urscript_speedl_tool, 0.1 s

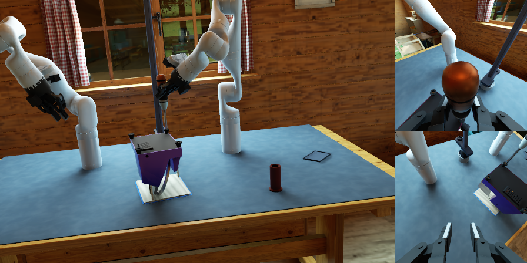R -511 268 1318, 31 88 37, 89 -12 -44, 33. L -151 247 1472, -64 56 52, 63 0 77, 35. Camera 599, -2 27 96, 100 8 0

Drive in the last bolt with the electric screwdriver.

speedl(in_tool([0.000, 0.000, 0.000, 0.00, 0.00, 0.00]), a=5) # right
rq_move(156) # right
speedl(in_tool([-0.022, 0.000, 0.015, 0.00, 0.00, 0.00]), a=5) # left
rq_move(251) # left
